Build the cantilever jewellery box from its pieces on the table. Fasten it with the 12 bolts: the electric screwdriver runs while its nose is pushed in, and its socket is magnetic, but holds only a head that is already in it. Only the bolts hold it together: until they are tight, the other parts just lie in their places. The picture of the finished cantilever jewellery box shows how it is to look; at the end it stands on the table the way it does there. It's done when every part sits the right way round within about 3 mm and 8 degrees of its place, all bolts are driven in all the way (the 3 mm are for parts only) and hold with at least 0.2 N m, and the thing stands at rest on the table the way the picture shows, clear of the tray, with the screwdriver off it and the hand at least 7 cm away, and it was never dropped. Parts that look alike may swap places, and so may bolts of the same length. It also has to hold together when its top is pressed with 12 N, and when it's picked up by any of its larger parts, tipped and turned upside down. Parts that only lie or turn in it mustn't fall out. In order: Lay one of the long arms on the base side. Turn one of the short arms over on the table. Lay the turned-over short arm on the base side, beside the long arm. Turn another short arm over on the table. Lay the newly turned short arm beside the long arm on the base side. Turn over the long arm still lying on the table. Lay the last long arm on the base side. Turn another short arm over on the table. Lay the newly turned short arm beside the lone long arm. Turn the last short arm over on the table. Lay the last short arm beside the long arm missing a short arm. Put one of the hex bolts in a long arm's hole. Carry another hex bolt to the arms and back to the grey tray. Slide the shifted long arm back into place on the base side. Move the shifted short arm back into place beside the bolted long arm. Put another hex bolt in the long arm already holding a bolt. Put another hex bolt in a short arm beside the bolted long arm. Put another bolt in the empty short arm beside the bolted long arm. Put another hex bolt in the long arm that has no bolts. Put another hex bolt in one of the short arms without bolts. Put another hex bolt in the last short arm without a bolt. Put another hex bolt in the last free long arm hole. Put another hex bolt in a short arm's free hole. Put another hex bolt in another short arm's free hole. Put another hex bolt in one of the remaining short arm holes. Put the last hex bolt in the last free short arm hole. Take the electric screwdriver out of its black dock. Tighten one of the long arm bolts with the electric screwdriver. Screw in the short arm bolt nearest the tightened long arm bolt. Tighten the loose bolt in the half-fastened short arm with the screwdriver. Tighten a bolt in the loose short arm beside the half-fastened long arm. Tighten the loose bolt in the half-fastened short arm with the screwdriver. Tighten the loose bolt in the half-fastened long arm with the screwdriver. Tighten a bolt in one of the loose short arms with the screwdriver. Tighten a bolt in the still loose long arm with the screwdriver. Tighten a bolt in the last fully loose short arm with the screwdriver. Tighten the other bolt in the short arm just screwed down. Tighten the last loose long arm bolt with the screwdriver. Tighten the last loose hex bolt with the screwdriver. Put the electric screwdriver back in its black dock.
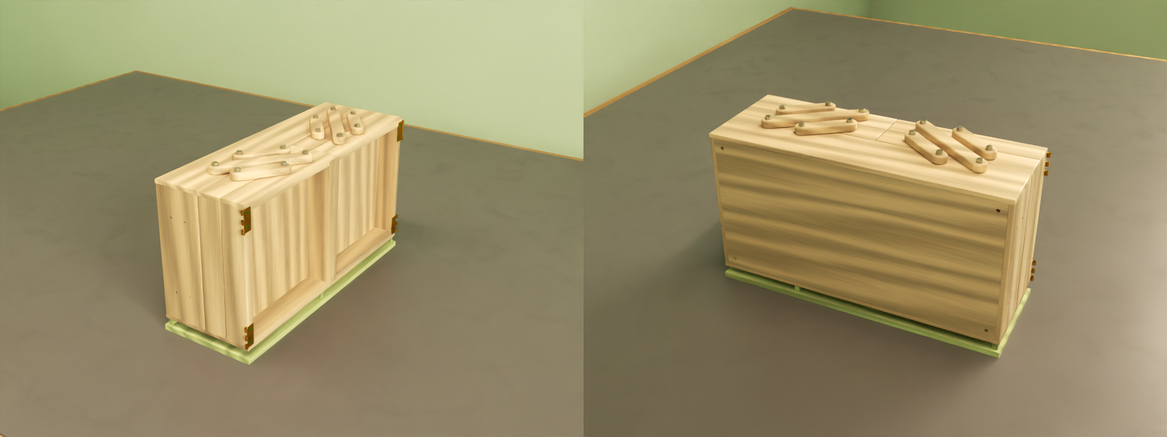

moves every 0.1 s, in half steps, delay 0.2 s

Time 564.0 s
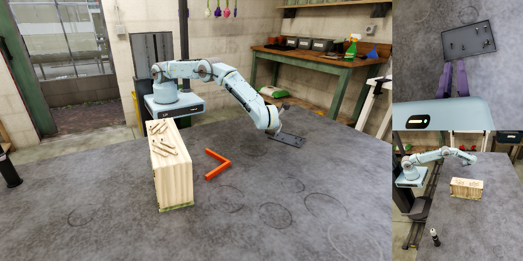C529 R592619453555560559573500432010e517557481

R517528506503506495500
R508518502
R502510501
hold
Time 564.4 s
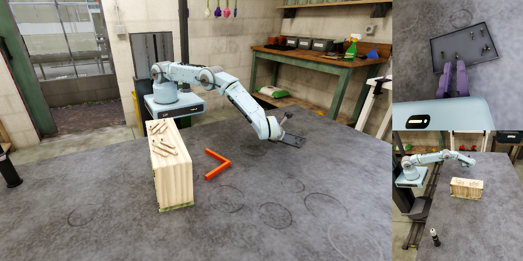C529 R597626455560555558570500428010e518563481

hold
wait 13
R502502501
R508506506500498500500
R515512514500494500500
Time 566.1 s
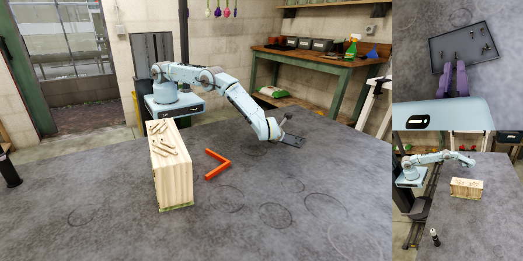C529 R597626455560555558570500428010e518563481

R518516518
R517514515500498500500
R511508510500498500500
R504506505
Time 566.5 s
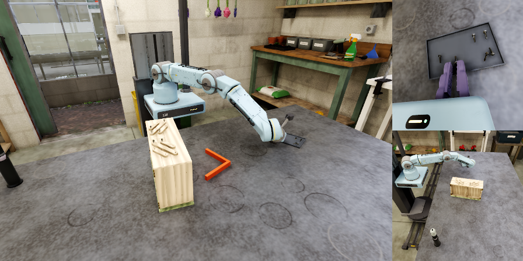C529 R601629459558555560572500431010e520568483

hold
R499502502
hold
hold
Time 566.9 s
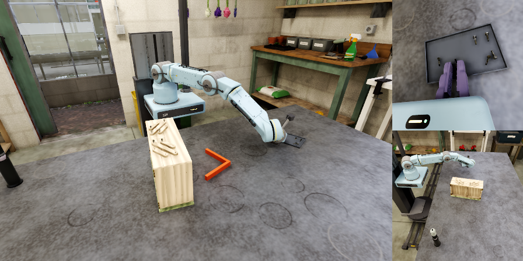C529 R601630459558555560572500431009e521569483

R500502500500500500490
hold
hold
hold
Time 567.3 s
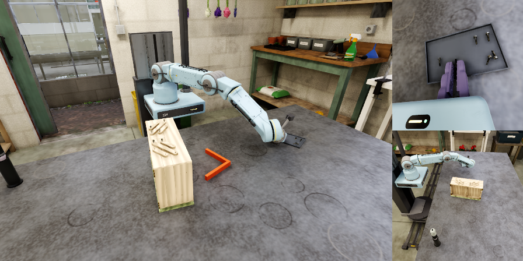C529 R601630459558555560572500431006e521569483

hold
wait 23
R500500500
R500490500
R500474500
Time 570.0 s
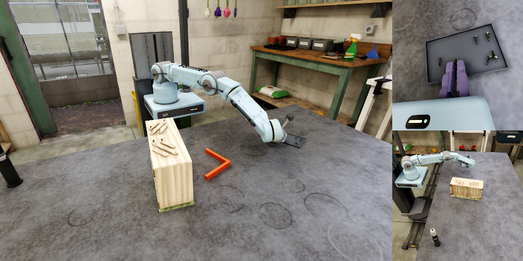C529 R601630459558555560572500431005e521568483

R501454498
R499442497
R499446497
R500462500
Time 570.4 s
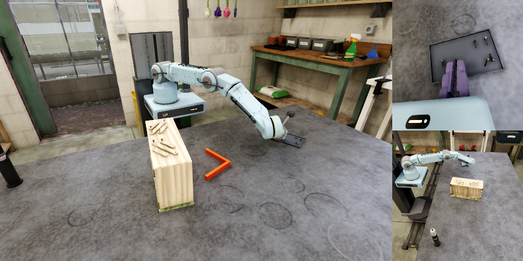C529 R601621459558555560572500431005e520561484

R502478501
R502486501
R500494500
hold
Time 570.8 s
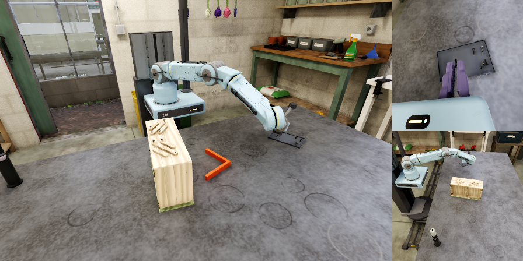C529 R601615459558555560572500431005e520557484

hold
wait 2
R500496500
R500484500
R500468500e502466501
